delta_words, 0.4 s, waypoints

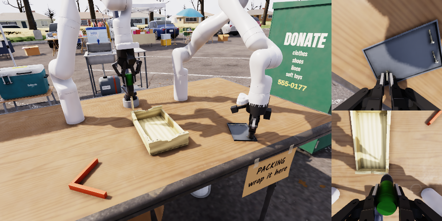R -177 217 809, 0 100 2, -91 1 -41, 33. L 352 432 656, 1 100 0, 45 -1 90, 9. Camera 460, -2 43 90, 100 4 0

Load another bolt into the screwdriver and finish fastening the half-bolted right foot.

R down 2 close 32 L right 1 down 2 tipaway 0 close 9
